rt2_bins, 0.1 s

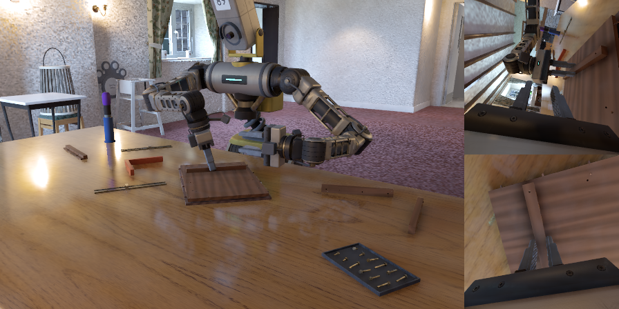R 399 128 796, -20 17 -96, 67 75 0, 19. L 403 255 890, 16 -99 0, 0 0 -100, 38. Base. Camera 1310 906 1151, -77 -59 -26, -61 79 0

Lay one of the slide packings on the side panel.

0 128 128 128 128 128 128 255 128 128 128 128 128 128 167 128 128 128
